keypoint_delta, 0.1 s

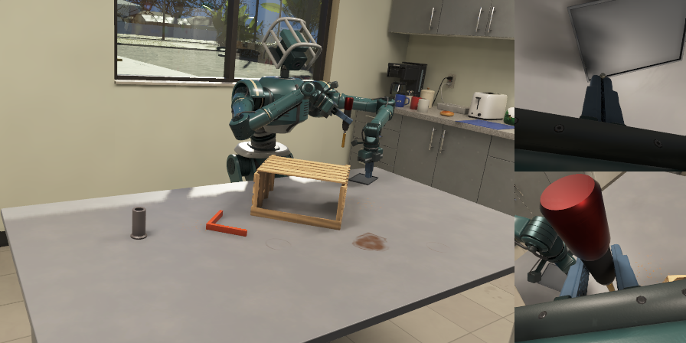R 393 284 1835, 87 49 -9, -10 0 -100, 29. L 547 544 1975, 9 99 11, 82 -14 56, 2. Base. Camera 589, 2 28 96, 100 -8 0

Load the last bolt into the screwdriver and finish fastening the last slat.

R499501500497500470503500528 L498481467495498519508499518 B500500500
